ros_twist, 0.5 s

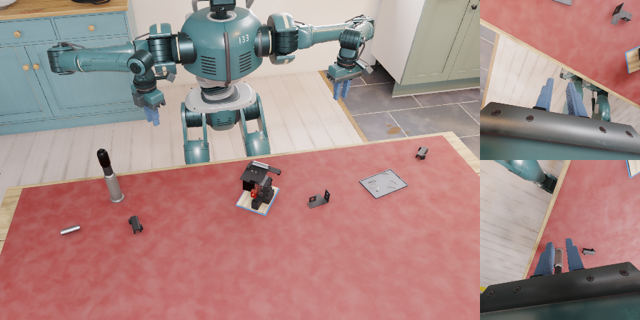R 284 -272 273, -1 0 -100, 80 60 0, 22. L 261 381 273, 0 0 -100, 27 -96 0, 24. Base. Camera 1342 -155 1029, -73 12 -68, 17 99 -1

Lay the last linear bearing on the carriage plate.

right_twist: {linear: {x: 0.000, y: 0.000, z: 0.000}, angular: {x: 0.00, y: 0.00, z: 0.00}}
right_gripper: {position: 0.022}
left_twist: {linear: {x: 0.000, y: 0.000, z: 0.000}, angular: {x: 0.00, y: 0.00, z: 0.00}}
left_gripper: {position: 0.024}
cmd_vel: {linear: {x: 0.000, y: -0.086}, angular: {z: 0.000}}
